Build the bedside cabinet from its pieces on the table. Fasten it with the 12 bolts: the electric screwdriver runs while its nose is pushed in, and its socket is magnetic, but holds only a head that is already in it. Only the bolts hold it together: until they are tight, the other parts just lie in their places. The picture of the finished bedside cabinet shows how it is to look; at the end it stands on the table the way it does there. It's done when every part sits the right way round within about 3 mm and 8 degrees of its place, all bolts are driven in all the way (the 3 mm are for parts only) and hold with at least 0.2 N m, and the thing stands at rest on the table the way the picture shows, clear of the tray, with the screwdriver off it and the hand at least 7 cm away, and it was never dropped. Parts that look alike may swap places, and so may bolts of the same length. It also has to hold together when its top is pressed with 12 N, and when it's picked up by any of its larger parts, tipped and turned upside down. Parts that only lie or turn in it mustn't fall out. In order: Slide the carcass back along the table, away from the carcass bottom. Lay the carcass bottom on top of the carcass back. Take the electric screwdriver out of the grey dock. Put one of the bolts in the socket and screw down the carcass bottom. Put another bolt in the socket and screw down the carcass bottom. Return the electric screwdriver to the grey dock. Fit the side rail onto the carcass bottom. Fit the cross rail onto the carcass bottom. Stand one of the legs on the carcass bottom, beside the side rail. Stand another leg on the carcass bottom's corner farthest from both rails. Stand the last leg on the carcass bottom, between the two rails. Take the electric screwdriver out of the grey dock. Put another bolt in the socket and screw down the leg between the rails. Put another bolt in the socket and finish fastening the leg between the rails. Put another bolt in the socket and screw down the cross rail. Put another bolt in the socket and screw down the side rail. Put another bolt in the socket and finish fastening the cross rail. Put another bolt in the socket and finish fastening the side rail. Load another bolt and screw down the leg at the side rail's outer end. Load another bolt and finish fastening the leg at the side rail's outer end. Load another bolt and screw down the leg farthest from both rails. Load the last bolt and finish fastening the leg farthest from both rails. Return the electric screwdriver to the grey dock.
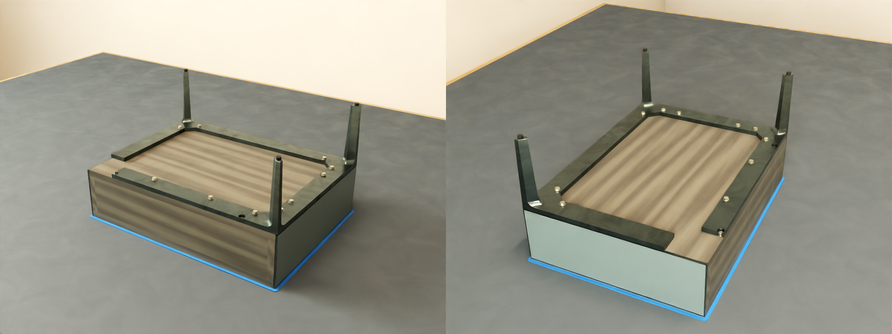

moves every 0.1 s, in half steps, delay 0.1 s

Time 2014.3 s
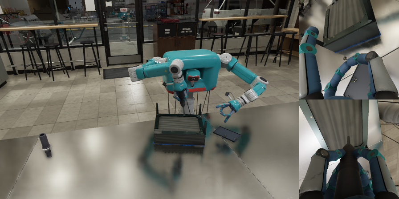C527 R550630513525595517583470547025t500481622i518500622m500519622r481500622e482601543 L611665520415551486480494598000t500504611i575500622m500495610r417500619e699642586

R593484481515502476500i466502475m499463471r534503476e572506474 L503496504490508502500
R596486480515502476500i466502475m499464471r534503476 Le502498501
R594486479514500478500i466502475m499464471r534503476e580508481
R587488480515500481500i466502475m499464471r534503476 L501500503
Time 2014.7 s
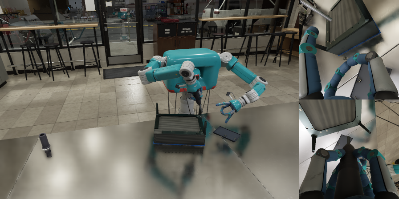C527 R571628509541587528576450541025t500481622i518500622m500519622r481500622e499604538 L611665521414550487485500599000t500504611i575500622m500495610r417500619e699643587

R575478482510500480500i466502475m499464471r534502476
R549486492507500486500i466502475m499464471r534502476
R526492493505500491500i466502475m499464471r534502476
Ri466502475m499464471r534502476
